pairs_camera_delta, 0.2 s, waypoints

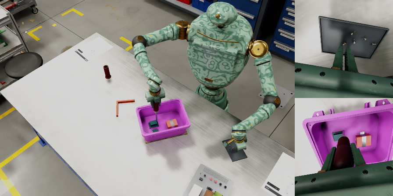R 52 42 1693, 6 63 77, 95 -27 14, 35. L 550 303 1651, 24 59 77, -19 -75 64, 7. Base. Camera 1521, -6 -64 -76

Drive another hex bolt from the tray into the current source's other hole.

R: position x=+3 y=-1 z=+0 rotation rx=-0.3 ry=+0.0 rz=+0.1 grip=-12 | L: position x=+1 y=+7 z=+8 rotation rx=-0.1 ry=+0.0 rz=+0.0 grip=+2
